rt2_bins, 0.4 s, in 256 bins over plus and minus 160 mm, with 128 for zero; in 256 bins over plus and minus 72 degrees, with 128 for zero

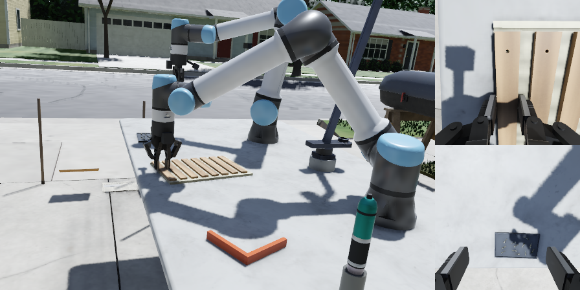R 479 -499 231, -1 0 -100, 0 100 0, 85. L 625 -18 33, -1 0 -100, -99 -17 1, 26. Camera 846 1185 443, -31 -91 -26, -95 31 7

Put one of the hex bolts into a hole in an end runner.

0 128 128 135 128 128 128 0 128 128 136 128 128 128 176
